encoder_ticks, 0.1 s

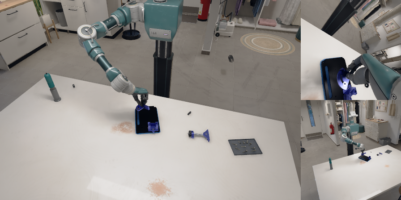R joints 82 29 -112 87 -50 60 60, 437 7 115, 9 25 -97, -90 44 3, 0, tips 15 40 124, 24 54 125, 6 54 125, -11 43 56, -22 42 51. Torso joints 761. Base. Camera 1220 302 886, -71 -22 -66, -30 95 0
2979,2378,771,3041,1481,2728,2729,0,15,40,124,24,54,125,6,54,125,-11,43,56,-22,42,51,761,0,0,2048

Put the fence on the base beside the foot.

2986,2322,761,3002,1458,2793,2683,0,16,51,121,22,49,123,6,48,123,-11,43,56,-21,41,52,761,0,0,2048
